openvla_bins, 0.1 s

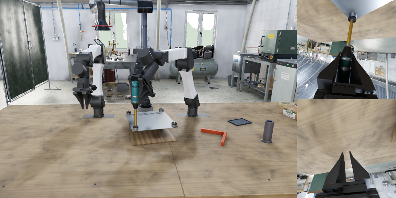R -328 42 1189, -2 99 -10, 100 1 -5, 18. L -54 14 1026, -49 76 -42, 79 18 -59, 33. Camera 502, 0 -96 -27

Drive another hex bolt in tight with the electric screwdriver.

128 128 128 128 128 128 61 128 128 128 128 128 128 77
